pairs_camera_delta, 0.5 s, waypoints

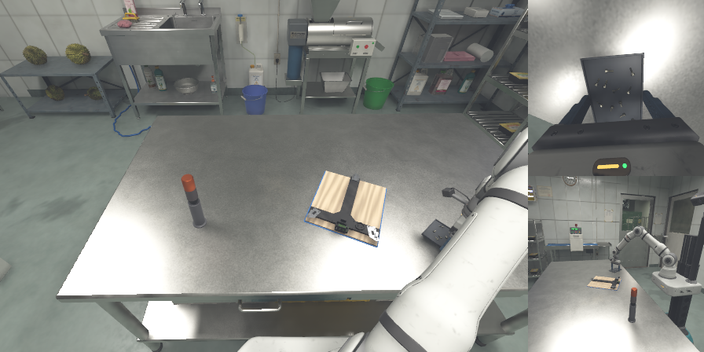R 603 203 813, 0 73 68, 78 -42 46, 96. Base. Head 0 43. Camera 731, 0 -73 -69

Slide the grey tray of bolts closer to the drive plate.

position x=-11 y=+12 z=+0 rotation rx=+0.0 ry=-1.6 rz=-1.5 grip=-10 | base forward=+0 left=+0 turn_left=+0.0
